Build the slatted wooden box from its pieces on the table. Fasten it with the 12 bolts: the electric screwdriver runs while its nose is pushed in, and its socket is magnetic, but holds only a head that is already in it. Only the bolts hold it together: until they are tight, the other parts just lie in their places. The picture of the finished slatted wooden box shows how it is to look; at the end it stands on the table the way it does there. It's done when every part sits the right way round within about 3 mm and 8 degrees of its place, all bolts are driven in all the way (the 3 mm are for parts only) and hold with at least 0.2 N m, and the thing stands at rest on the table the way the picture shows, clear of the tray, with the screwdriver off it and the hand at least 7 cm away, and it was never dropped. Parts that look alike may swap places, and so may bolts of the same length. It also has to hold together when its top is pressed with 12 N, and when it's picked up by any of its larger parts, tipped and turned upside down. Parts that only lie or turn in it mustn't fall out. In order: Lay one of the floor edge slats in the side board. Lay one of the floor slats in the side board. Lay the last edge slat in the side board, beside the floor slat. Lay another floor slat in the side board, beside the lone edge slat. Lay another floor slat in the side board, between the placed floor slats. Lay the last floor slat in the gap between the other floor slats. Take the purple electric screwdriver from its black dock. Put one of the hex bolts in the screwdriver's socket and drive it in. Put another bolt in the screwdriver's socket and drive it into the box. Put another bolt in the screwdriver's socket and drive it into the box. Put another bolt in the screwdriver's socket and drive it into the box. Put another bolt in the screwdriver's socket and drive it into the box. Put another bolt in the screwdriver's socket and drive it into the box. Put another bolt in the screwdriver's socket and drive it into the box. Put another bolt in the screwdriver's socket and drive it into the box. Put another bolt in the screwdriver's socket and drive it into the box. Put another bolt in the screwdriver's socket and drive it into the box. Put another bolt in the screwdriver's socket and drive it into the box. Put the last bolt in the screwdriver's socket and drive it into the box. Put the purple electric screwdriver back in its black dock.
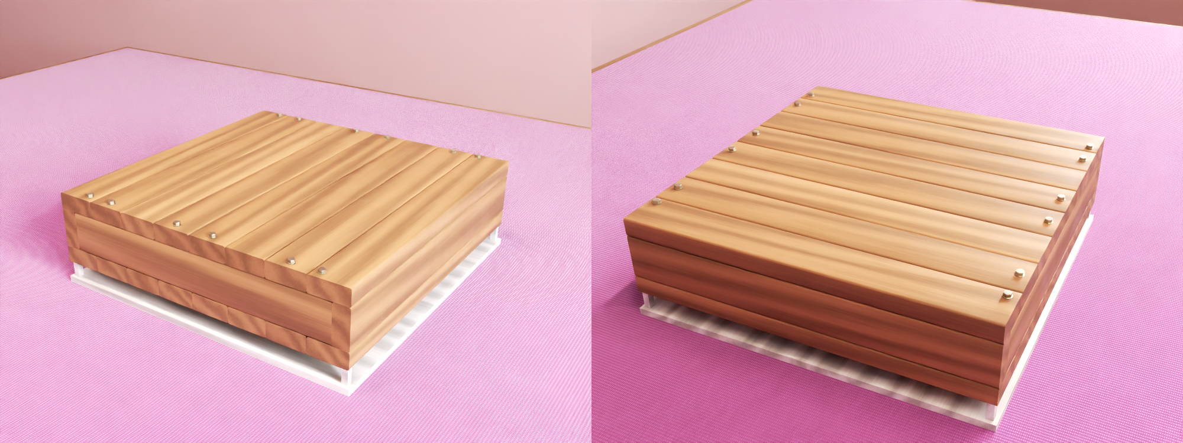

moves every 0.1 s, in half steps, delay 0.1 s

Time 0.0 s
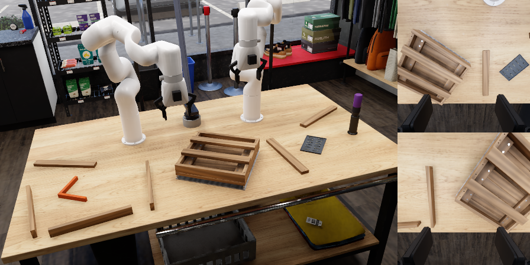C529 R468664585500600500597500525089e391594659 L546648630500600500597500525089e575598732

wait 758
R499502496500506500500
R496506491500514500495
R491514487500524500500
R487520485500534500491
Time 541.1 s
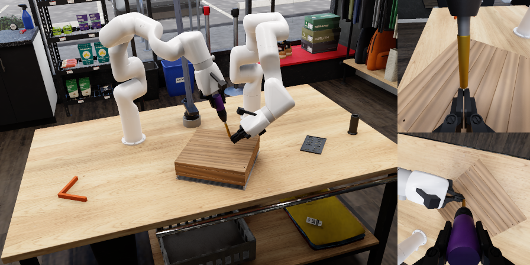C529 R511652587531595496417525450036e411593658 L526696589417554486483500599002e565597680

L500496500
hold
hold
hold
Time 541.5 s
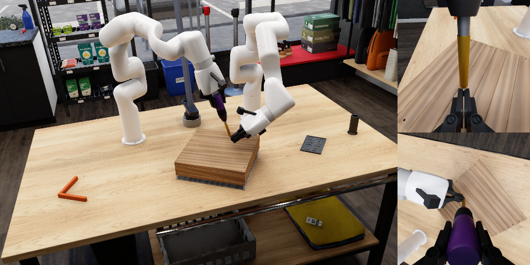C529 R511651587531595496417525450036e411593658 L527696589417554486483500599002e565597681

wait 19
R500500500498494500500
R501500502496486499500
R502500500494478499500
R502500500492470498500
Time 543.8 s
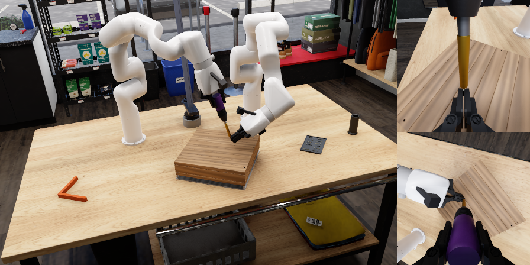C529 R511652587531595496419524446036e410593658 L526696589417554486483500599002e565597681

R502500499490464498500
R500498500490462498500
R500498500490462498500
R498498500491464496500
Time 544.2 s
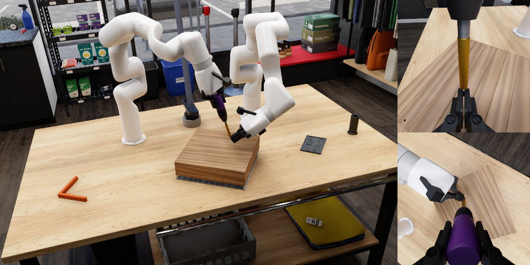C529 R511652587532595498435520427036e410593658 L526696589417554486483500599002e565597681

R500498500490464498500
R500500500490466498500
R500500500494476499500
R500500500499494498500
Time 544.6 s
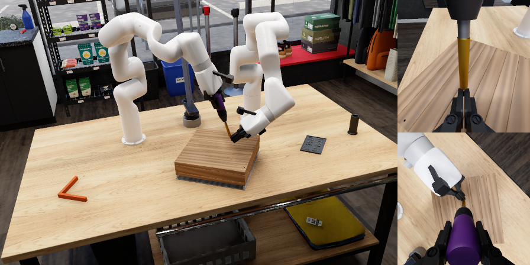C529 R511652587534594500456515411036e410593658 L526696589417554486483500599002e565597681

R500498500502506500500
hold
hold
R500498500500500498500
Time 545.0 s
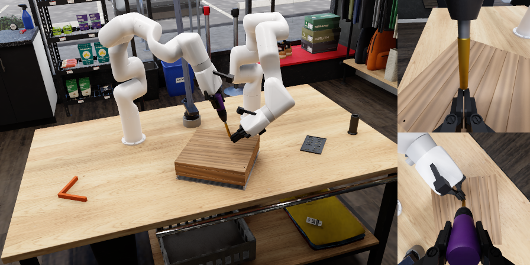C529 R511652587534594500457515411036e410593658 L526696589417554486483500599002e565597681

hold
R500498500
hold
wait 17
R500498500498494500500
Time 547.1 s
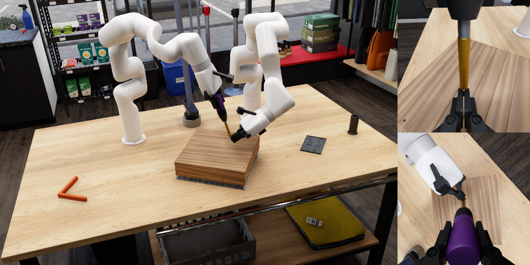C529 R511652587535594500457516411036e410593658 L526696589417554486483500599002e565597681

R500500498496486499500
R502500499494476499500
R500498498492468498500
R500496500490464498500
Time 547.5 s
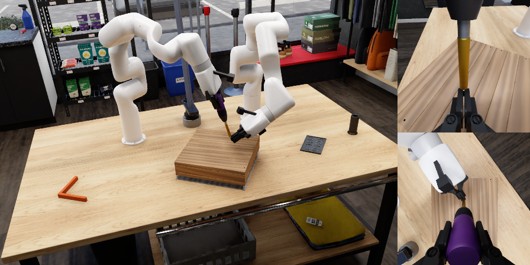C529 R511652587535594501469513406036e411593657 L527696589417554486483500599002e565597681

R500498500490464498500
R500498500490464498500
R498500500490464498500
R498500500490464498500
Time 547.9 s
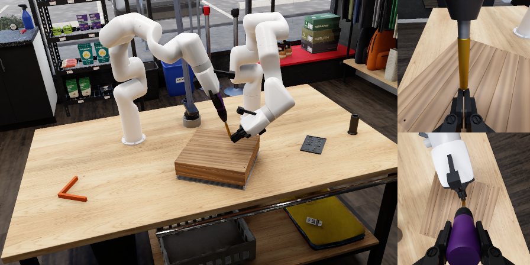C529 R511652587535594504495506400036e411594657 L526696589417554486483500599002e565597681

R500500500490464498500
R500498500490464498500
R502498500490462498500
R502498500492472498500
